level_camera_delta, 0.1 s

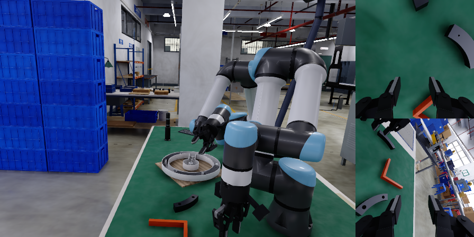R 96 310 871, -48 35 -81, -59 -81 0, 46. L 158 433 546, -1 100 0, -78 0 -62, 48. Camera 542, 1 23 97, 100 -3 0

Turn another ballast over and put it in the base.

R500499496500500500500 L528504455499500500500
